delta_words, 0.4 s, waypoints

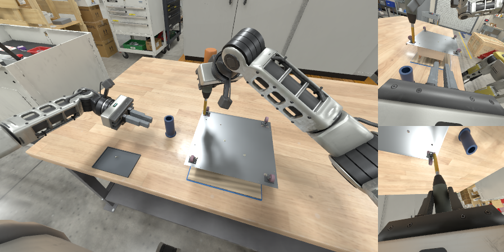R 59 264 441, -20 73 65, -96 -1 -29, 34. L -136 349 357, 94 25 -23, -24 0 -97, 13. Base. Head 16 46. Camera 510, 0 72 70, 100 0 0

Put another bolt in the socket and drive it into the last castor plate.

R down 2 tipaway 0 close 34 L right 1 tipaway 0 B500500500 E501500
